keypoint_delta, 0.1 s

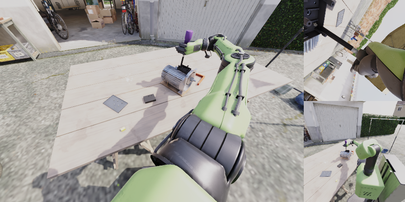R 163 271 673, -70 10 71, -70 9 -71, 0, tips 11 60 118, 20 49 119, 6 44 75, -9 36 66. Base. Head -48 50. Camera 551, 0 77 64, 100 0 0

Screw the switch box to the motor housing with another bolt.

R500499500500501500500501500t508520488i501488493m500499497r500502495 B500500500 E500500
